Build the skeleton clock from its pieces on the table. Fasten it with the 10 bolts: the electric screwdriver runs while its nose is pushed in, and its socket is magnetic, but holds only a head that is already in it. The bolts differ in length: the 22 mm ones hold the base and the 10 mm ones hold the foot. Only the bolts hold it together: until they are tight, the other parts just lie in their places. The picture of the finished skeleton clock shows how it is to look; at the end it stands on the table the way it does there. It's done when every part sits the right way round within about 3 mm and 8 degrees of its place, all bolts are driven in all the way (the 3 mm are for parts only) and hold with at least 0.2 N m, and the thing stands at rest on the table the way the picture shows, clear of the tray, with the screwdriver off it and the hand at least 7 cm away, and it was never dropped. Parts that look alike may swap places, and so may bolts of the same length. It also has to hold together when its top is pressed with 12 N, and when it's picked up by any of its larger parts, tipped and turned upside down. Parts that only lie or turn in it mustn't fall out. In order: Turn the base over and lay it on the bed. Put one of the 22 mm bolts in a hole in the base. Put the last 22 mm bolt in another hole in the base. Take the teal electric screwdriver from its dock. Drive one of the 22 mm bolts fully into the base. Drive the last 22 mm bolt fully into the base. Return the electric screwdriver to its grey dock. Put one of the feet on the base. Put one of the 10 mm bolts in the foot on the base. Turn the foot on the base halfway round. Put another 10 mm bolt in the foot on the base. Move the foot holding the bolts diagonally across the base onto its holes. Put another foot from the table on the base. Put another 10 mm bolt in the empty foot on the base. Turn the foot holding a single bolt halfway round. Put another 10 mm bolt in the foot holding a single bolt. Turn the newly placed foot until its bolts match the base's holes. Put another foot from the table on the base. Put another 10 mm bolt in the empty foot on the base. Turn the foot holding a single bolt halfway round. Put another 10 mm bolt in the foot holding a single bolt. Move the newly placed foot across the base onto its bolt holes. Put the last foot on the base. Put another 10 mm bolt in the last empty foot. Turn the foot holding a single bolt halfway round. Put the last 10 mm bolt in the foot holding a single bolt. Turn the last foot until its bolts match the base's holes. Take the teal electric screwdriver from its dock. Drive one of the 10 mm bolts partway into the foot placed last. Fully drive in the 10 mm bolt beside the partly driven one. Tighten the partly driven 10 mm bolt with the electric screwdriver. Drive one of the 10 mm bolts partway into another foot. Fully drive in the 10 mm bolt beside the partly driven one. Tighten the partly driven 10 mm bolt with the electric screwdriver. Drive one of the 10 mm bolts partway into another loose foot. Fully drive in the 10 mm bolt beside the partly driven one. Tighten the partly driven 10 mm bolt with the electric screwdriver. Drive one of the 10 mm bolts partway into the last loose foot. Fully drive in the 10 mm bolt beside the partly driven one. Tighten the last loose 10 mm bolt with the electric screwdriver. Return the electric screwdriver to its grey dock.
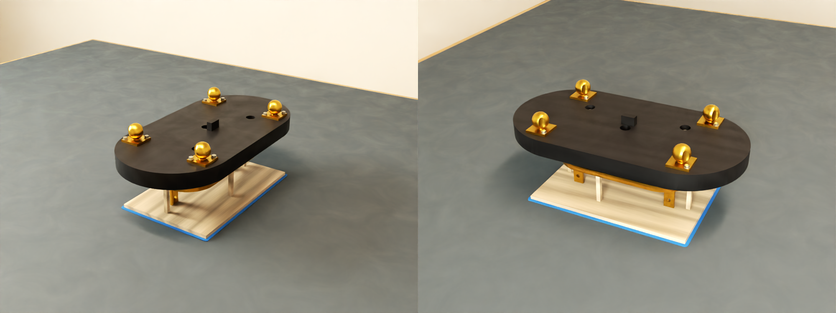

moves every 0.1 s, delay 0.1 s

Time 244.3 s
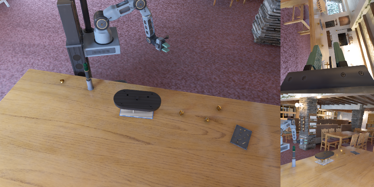C546 R559735598566500425499400500032e500654630

R498500477500505500500 B500500519
R497500476500505500500 B500500508
R497500476500504500500 B502500499
R497500479500504500500 B507500494
R498500483500504500500 B513500489
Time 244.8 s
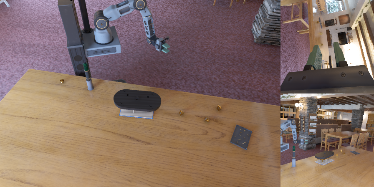C546 R559735593563500422499400500032e501654628

R499501487 B519500486
R499500490500502500500 B524500482
R499500491500502500500 B529499478
R499500492500502500500 B534499474
R498501492 B539499473
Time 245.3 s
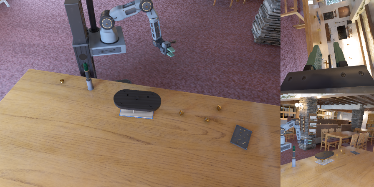C546 R569735579553500415499400500032e513654621

R499501494500501500500 B543499470
R498500494500502500500 B548498465
R498500493 B552498462
R498500494500501501500 B556498461
R498500496500501500500 B559498459
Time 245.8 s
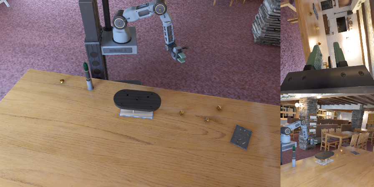C546 R587735560539500408499400500032e537654611

R498500495500501500500 B563497455
R498501495500502500500 B564497454
R497500496 B567497453
R498500498 B570497452
R500501497 B571497450
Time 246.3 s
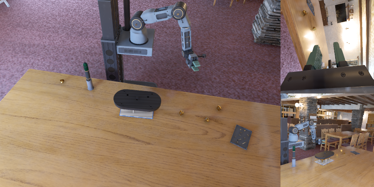C546 R609735534520500402499400500032e569655594

R498500497500501500500 B570496449
R497499498 B572496448
R499500498 B573496449
R502501500 B572497451
B572496450
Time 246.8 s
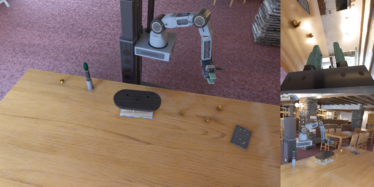C546 R628735501499500400499400500032e602654568

R500500500 B572496449
B570496451
R501499501500499500500 B566497455
R502499502 B564497456
R503500501 B562497456
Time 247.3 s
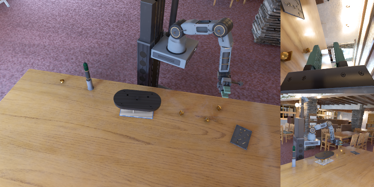C546 R641735468481500402499400501032e628655538

R503501500 B558497458
R502499503500499500500 B556497461
R504500503 B552498464
R505500502500498500500 B547498469
R505499503 B543498470
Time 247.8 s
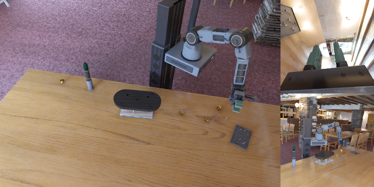C546 R649735440467500406500400500032e646655511

R506500502500499500500 B538498473
R506500503500499500500 B534499479
R507499504500498500500 B529499483
R509500503500498500500 B523499486
R507499503500498500500 B518499489
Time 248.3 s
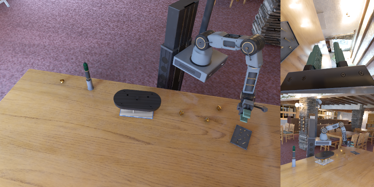C546 R653735423461500408500400500032e656655492

R507500503500498500500 B512499494
R507500503 B507500497
R506499503500499500500
R505500502500499500500
hold
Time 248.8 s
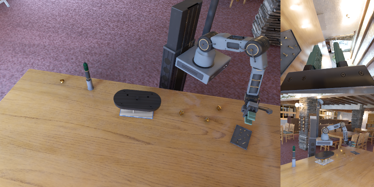C546 R659735420462500408500400500032e661655488

hold
hold
hold
hold
R501500500
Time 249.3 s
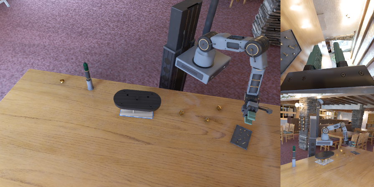C546 R658735420462500408500400501032e661655488

R501500500500499500500
R501500501
R500500500500501500500
R500500499500501500500
hold
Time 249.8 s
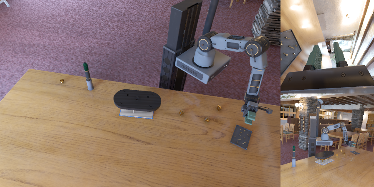C546 R659735420461500408500400501032e661655488

hold
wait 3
R499500500500501499500
R496500499499503497500
R492500497498506493503
R487501495497511487500
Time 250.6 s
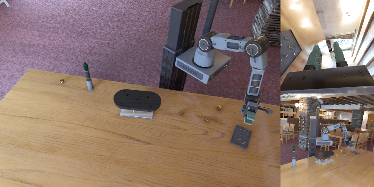C546 R657735420458500409496400502032e661655488

R483502494495516483495
R480504495494519479500
R480505497493521477490
R483506498492522476500
R486508499491522476493
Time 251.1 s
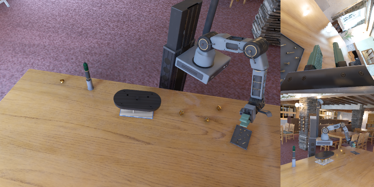C546 R647737417432511427463409520025e659656486

R488509500491521477500
R491510501491521477497
R495510501490521477500
R498510500489521477500
R501510500489521478500
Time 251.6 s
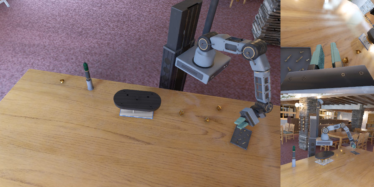C546 R642742417418534454444439555019e656657484

R504510500490521478495
R506509499490522478500
R509509498489522479500
R512509497489522479500
R514508496490522479496
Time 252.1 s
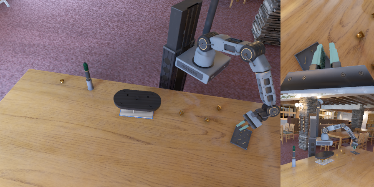C546 R646748417424561478456476587014e654659482

R515507495490521480500
R515508495491518483500
R509513497495511489500
R504516498498505495500
R501514499
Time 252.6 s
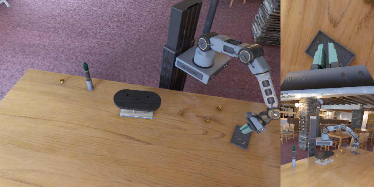C546 R652753415439579489482499598010e652661480

R501508500
R500504501500500500500
hold
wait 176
R500500499
R499501498
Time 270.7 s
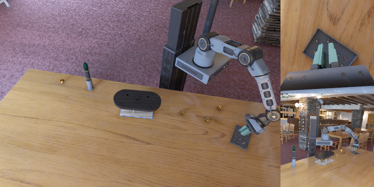C546 R653757415439579490483500598010e652664479

R498504496
R496506492500501499500
R495509490
R496510490
R497510492500501500500
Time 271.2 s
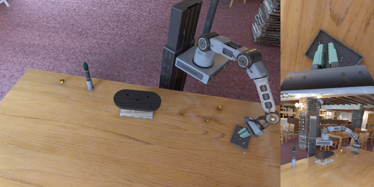C546 R651759411440579490484500599010e651668477

R498508496
R499506499
R500504500
hold
hold
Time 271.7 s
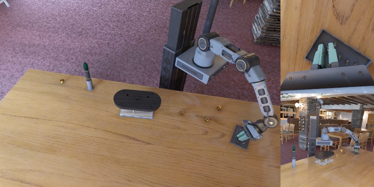C546 R650763409440579491485499599010e650674476

R500499500
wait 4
R500501500
R500503500
R500504500
R500504500499499500500
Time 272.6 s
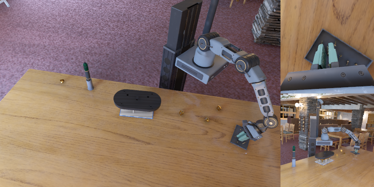C546 R650764409440579491484500599010e651674476

R500504500
R500503500
R500500500
hold
hold
